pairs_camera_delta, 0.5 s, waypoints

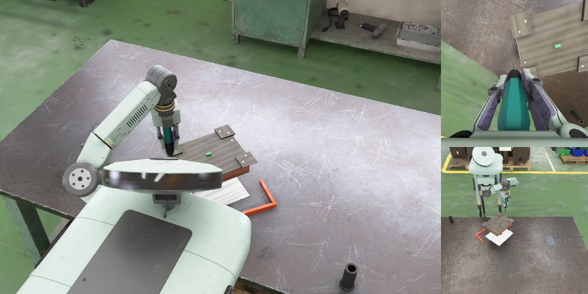R -167 -15 1632, 2 73 68, 97 -18 16, 27. Base. Camera 1448, -1 -73 -69

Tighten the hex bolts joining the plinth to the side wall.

position x=+0 y=-1 z=-1 grip=-27
